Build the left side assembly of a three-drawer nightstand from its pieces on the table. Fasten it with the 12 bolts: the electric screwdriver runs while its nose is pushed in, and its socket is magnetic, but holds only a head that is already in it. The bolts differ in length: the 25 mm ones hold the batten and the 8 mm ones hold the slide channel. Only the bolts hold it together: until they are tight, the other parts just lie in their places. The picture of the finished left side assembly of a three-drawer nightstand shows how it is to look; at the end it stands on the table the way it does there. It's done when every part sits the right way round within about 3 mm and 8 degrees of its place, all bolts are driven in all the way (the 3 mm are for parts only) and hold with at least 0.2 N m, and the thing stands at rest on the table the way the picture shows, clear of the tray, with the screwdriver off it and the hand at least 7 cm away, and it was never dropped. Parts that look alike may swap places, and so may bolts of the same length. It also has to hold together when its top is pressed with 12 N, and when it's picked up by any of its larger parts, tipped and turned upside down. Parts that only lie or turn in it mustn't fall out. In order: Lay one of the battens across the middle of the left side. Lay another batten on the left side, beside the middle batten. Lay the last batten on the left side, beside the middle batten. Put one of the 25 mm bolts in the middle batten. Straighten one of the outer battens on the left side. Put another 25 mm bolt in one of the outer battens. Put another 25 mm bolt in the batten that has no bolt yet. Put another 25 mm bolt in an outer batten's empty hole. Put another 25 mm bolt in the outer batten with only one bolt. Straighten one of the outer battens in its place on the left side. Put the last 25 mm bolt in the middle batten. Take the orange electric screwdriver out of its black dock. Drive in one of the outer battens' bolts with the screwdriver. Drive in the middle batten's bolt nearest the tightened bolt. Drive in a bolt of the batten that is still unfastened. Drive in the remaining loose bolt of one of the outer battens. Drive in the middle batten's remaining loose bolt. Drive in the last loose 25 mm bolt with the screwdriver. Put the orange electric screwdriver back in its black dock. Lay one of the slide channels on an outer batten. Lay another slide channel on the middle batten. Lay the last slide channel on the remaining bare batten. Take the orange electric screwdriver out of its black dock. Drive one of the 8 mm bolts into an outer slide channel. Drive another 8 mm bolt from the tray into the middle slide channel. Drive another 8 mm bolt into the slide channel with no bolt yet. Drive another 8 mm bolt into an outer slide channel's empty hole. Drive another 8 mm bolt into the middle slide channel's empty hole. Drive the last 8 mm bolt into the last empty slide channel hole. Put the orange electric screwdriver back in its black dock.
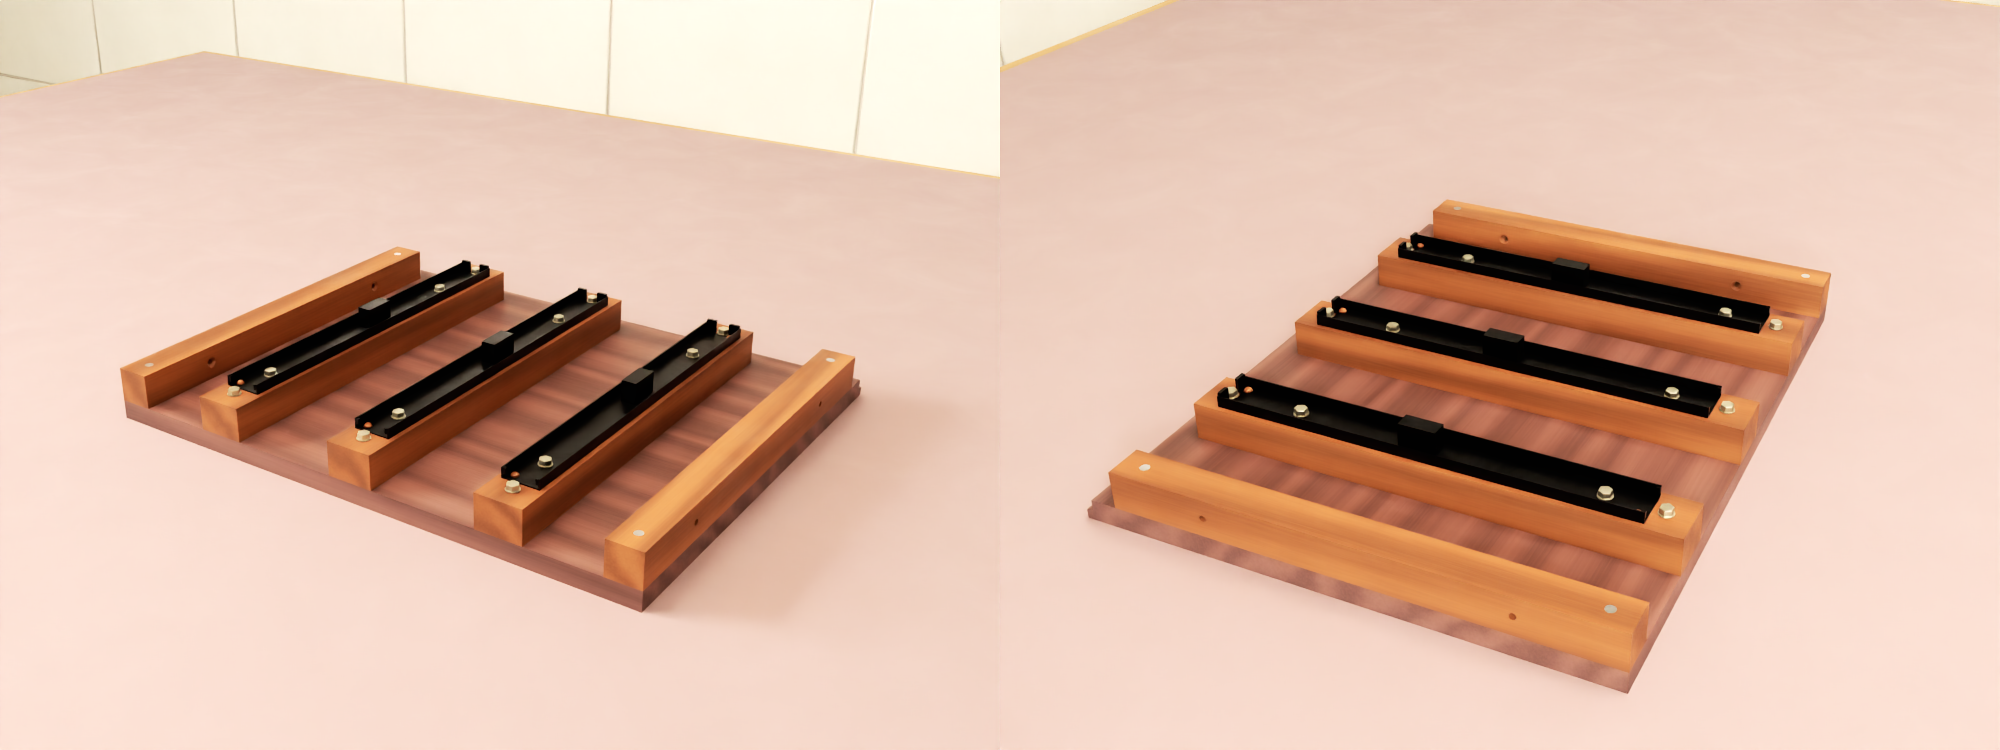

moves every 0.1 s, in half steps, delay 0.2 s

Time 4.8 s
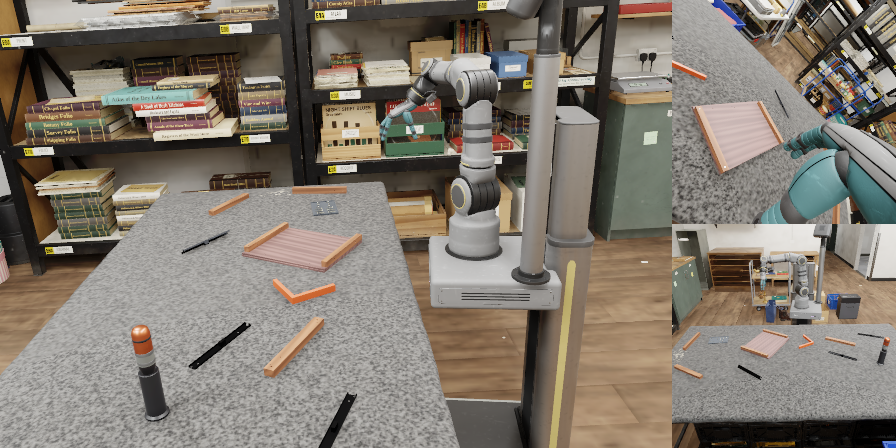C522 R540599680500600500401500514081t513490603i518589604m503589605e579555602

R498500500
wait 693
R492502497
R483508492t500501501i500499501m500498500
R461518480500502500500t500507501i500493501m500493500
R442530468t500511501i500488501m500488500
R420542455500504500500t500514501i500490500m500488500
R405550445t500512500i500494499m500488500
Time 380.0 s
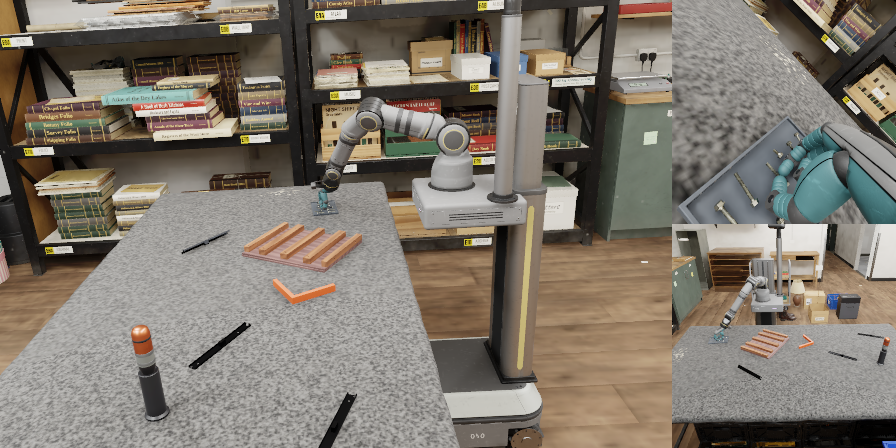C522 R474686769490599497476500597000t514532590i516546592m506537562e520585700

Rt500500498i500499498m500500499
Rm500500497
Rt500502499i500498499
Ri500498500
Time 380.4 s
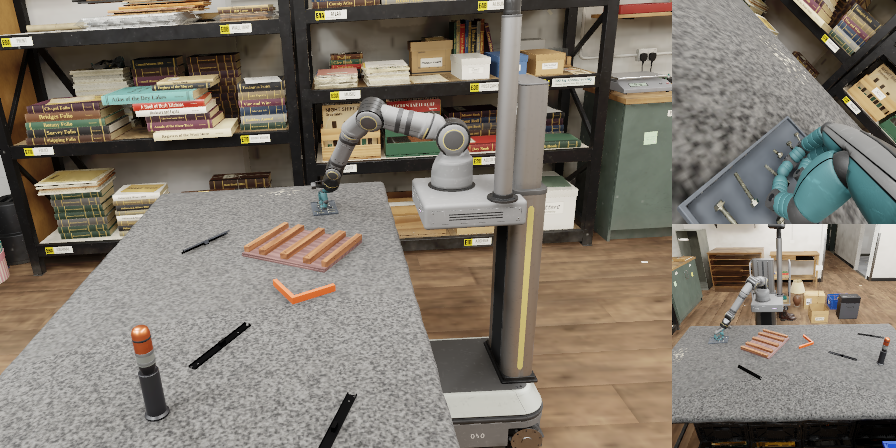C522 R474686769490599497476500597000t515532590i516544591m506537562e520585700

Rm500500498
hold
R500500500
Rt500502500
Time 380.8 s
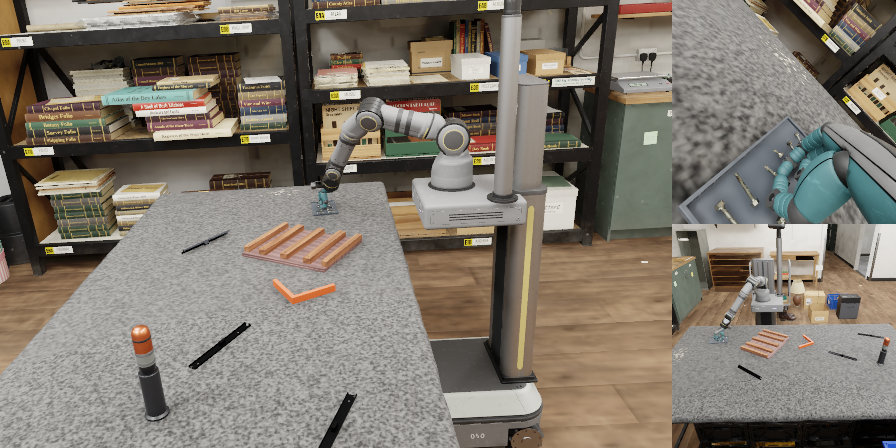C522 R474686769490599497476500597000t515533589i516544591m506537559e520585700

hold
hold
hold
hold
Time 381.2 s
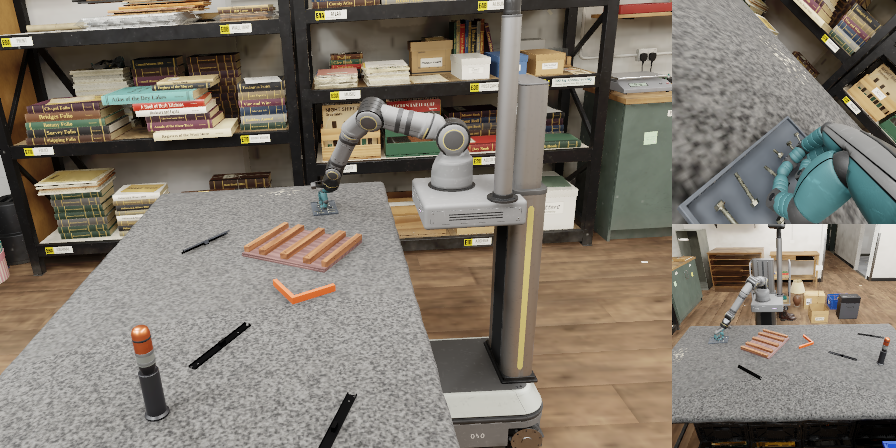C522 R474686769490599497476500597000t515533590i516544592m506537558e520585700

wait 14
R500500500
R498498500
R498492500
R500484500
R500468500
R500450500
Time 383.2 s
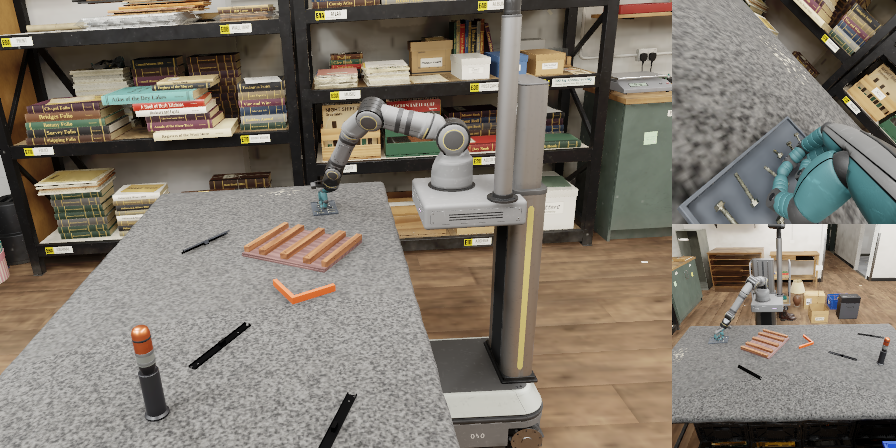C522 R474686768490599497476500597000t514533590i516544592m506537558e520585700

R500434496500498498500
R498426486501494494500t501501500
R499432470505490487500
R496446450506484479500
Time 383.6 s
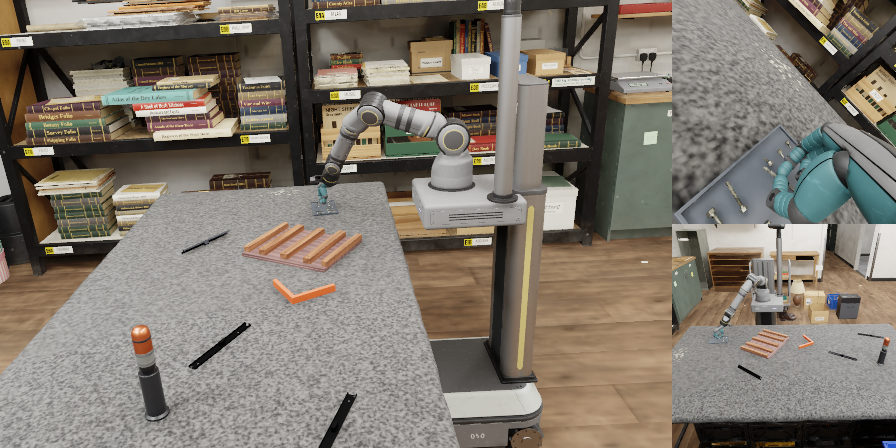C522 R474680768490599497476500597000t514533590i516544592m506537558e522580699

R496464432509478473500t500502499
R495480418510472467500
R494490410514468464500
R493496404516468464500i500498498
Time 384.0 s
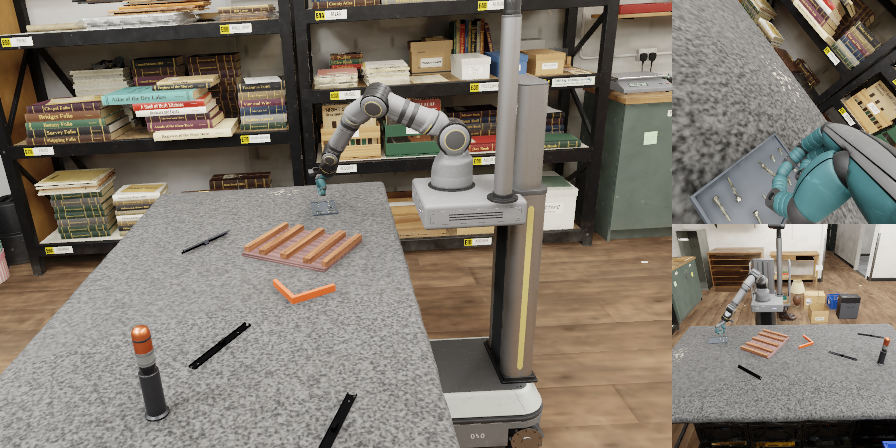C522 R474670762499600500468500595000t515533590i516543592m506537558e524573693

R493498404518468466500
R495500404520468465500
R497500404522468465500
R497498404522468467500t500501500
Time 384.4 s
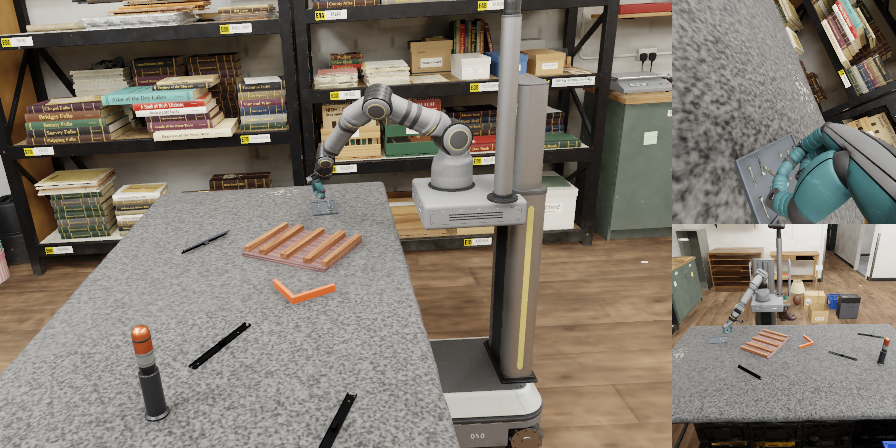C522 R474669748517598509453500588000t515533590i516544591m506537558e525573681

R497498404525468469500
R497498404525468469500
R499500403527468471500
R499500403529468470500
